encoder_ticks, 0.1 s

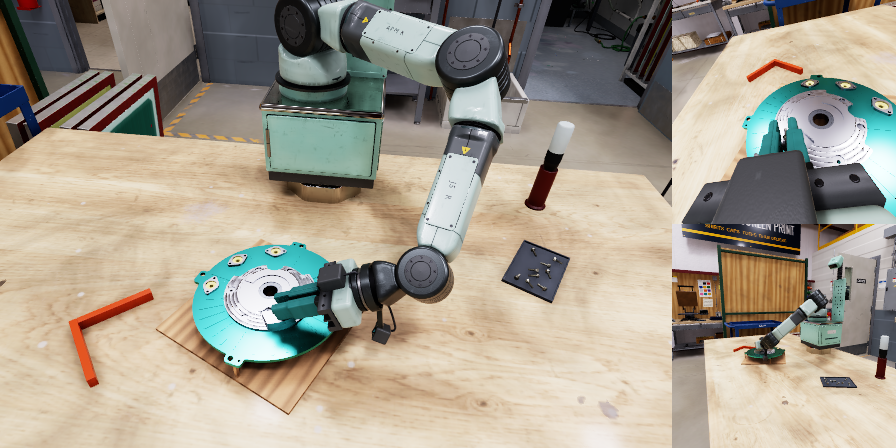R joints -55 86 -48 81 -6 58 124, 488 -5 86, 2 -92 -40, -100 -2 0, 12. Camera 916 107 600, -78 -6 -62, -11 99 3
1422,3029,1497,2975,1976,2712,3456,12

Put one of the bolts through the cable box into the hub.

1422,3029,1497,2975,1976,2712,3457,0
